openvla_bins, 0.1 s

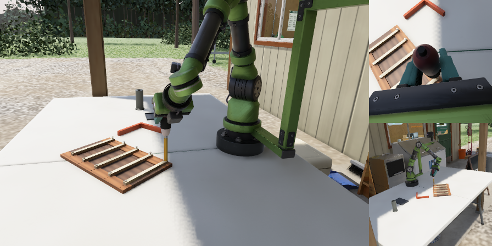R -58 -15 746, -28 33 90, 94 -9 32, 34. Camera 382, 2 -94 -33

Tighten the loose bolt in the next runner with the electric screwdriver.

128 126 127 128 128 128 68
